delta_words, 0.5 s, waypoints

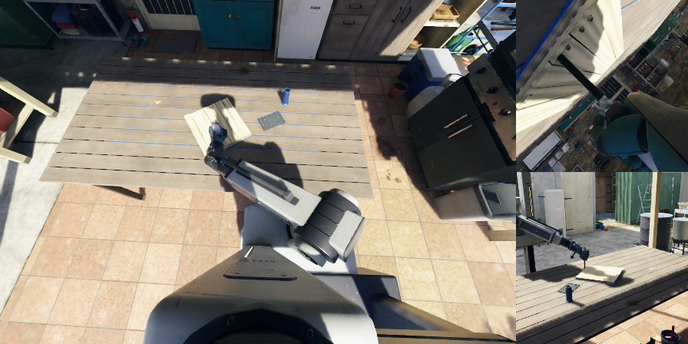R -164 747 546, 58 6 81, -80 20 56, 0, tips 35 65 101, 18 32 75, 5 29 74, -9 26 68, -20 27 69. Base. Camera 884, 0 93 36, 100 0 0

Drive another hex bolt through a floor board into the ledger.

R left 2 down 1 away 2 ccw 3t499500501i501500498m500500500r499501490l502500485 B500500500
